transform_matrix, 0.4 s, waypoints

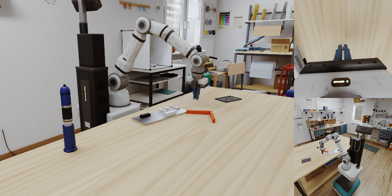R 196 -499 818, 15 9 -99, 5 -100 -8, 6. Base. Camera -979 -1077 1147, 75 61 -25, 63 -78 0
matrix: 0.988 0.053 0.147 0.196 0.040 -0.995 0.088 -0.499 0.151 -0.081 -0.985 0.818; gripper: 0.006
base: 0.000 0.000 0.000

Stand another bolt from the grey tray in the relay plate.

matrix: 0.991 -0.125 0.042 0.109 -0.126 -0.992 0.025 -0.470 0.038 -0.030 -0.999 0.818; gripper: 0.000
